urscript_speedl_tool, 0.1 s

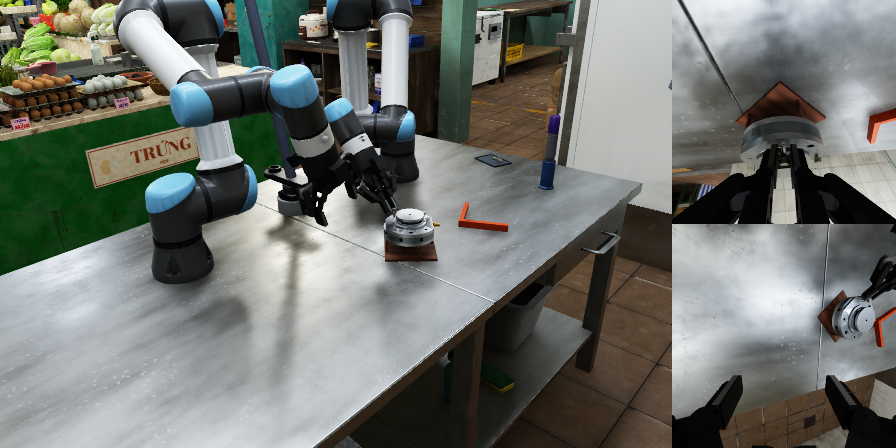R -16 442 1001, 24 94 25, 67 -34 66, 85. L 111 565 1286, 44 80 -41, 74 -7 66, 13. Camera 673, -2 43 90, 100 4 0

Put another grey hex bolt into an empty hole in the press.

speedl(in_tool([0.000, 0.000, 0.000, 0.00, 0.00, 0.00]), a=5) # right
rq_move(1) # right
speedl(in_tool([0.000, 0.000, 0.000, 0.00, 0.00, 0.00]), a=5) # left
rq_move(254) # left
